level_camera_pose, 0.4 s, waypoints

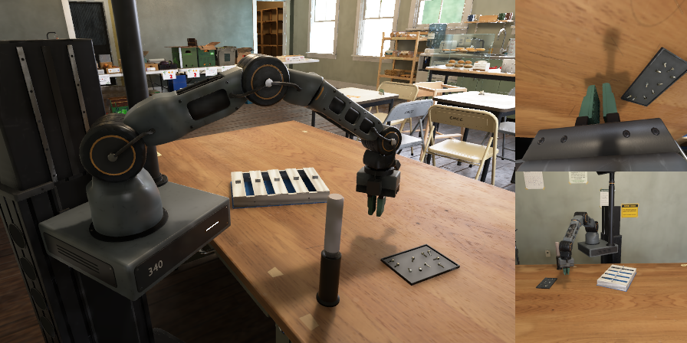R 301 430 776, 3 100 -6, 85 -6 -53, 9. Base. Camera 514, -1 38 93, 100 2 0
R575607444503600494585494447009 B500500500

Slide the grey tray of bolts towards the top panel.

R582615426500600499549499413010
